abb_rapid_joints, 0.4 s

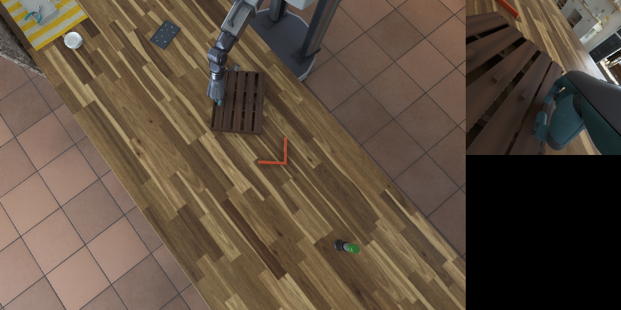R joints -20 74 102 22 -43 -37, 639 277 40, -2 -1 -100, 71 70 -2, 0, tips 18 33 104, 19 61 105, 7 32 70, -8 28 64, -17 31 57. Torso joints 663. Base. Camera 926 781 1434, -11 -17 -98, -79 61 -2
MoveAbsJ [-19.8,73.9,101.7,21.7,-43.2,-36.6], vmax, fine, tool0;
g_MoveTo 0.0;
Set_thumb [17.9,32.9,104.3];
Set_index [18.7,61.3,104.6];
Set_middle [6.9,32.4,69.6];
Set_ring [-7.7,28.3,64.1];
Set_little [-16.6,31.1,56.7];
Set_torso [663.3];
Set_base [0.0,0.0,0.0];

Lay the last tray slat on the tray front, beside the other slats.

g_MoveTo 8.1;
Set_thumb [17.8,26.5,104.7];
Set_index [17.7,67.8,105.9];
Set_middle [6.9,32.1,69.6];
Set_ring [-7.0,28.2,64.2];
Set_little [-16.3,31.2,57.1];
